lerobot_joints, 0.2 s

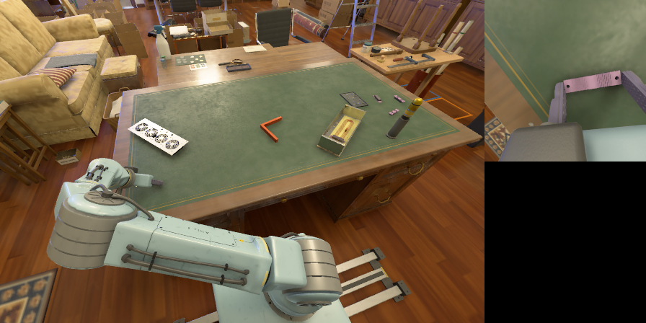R joints -72 62 -44 82 5 42 52, 552 406 777, 44 -21 -87, -42 -91 1, 72. Torso joints 430. Base. Camera 14 161 1413, 62 -20 -76, -30 -95 0
{"j1.pos": -72.2, "j2.pos": 62.4, "j3.pos": -44.3, "j4.pos": 82.0, "j5.pos": 5.3, "j6.pos": 42.4, "j7.pos": 51.9, "grip.pos": 100, "t1.pos": 429.7, "forward.pos": 0.0, "left.pos": 0.0, "turn_left.pos": 0.0}

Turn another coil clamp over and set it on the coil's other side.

{"j1.pos": -72.2, "j2.pos": 62.4, "j3.pos": -44.4, "j4.pos": 82.1, "j5.pos": 5.3, "j6.pos": 42.3, "j7.pos": 51.9, "grip.pos": 86, "t1.pos": 429.7, "forward.pos": 0.0, "left.pos": -0.2, "turn_left.pos": 0.0}
